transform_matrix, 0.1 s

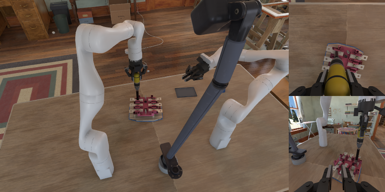R 388 -239 250, -25 94 -24, 97 26 0, 18. L 455 58 264, 2 -1 -100, 0 -100 1, 36. Camera -408 223 989, 68 -17 -71, -25 -97 -1
right matrix: -0.063 0.966 -0.250 0.388 0.229 0.258 0.939 -0.239 0.971 0.002 -0.238 0.250; gripper: 0.018
left matrix: 1.000 -0.001 0.018 0.455 -0.001 -1.000 -0.008 0.058 0.018 0.008 -1.000 0.264; gripper: 0.036

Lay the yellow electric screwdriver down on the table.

right matrix: -0.064 0.966 -0.250 0.388 0.229 0.258 0.939 -0.239 0.971 0.002 -0.238 0.250
left matrix: 1.000 -0.019 0.025 0.454 -0.018 -0.999 -0.026 0.067 0.026 0.026 -0.999 0.283; gripper: 0.000
